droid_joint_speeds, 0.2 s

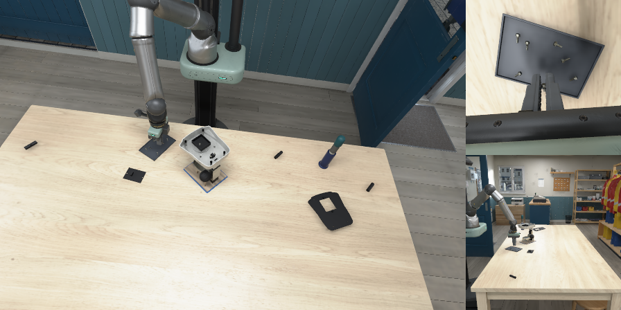R joints 35 50 24 112 -51 27 -53, 500 -133 806, 3 -6 -100, -99 15 -4, 6. Torso joints 565. Base. Camera 1219 159 1788, -57 4 -82, -7 99 9

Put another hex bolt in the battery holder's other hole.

[-0.89, -0.72, -0.64, 0.55, -0.76, -0.44, 0.83, 1.00, 0.000, 0.000, 0.000, 0.00]
